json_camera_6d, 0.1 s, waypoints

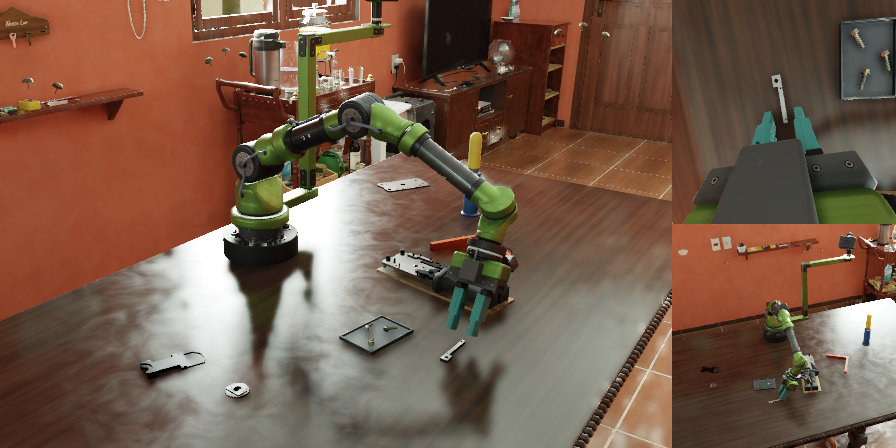R 222 178 1271, -29 96 -3, -80 -22 56, 29. Camera 658, 1 -93 -36
{"arm": {"position": [0.222, 0.178, 1.271], "rotation": [-0.530, -0.191, -0.826, -0.796, -0.225, 0.563], "gripper": 0.029}}

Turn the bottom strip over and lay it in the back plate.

{"arm": {"position": [0.222, 0.195, 1.276], "rotation": [-0.526, -0.193, -0.829, -0.799, -0.223, 0.559], "gripper": 0.029}}
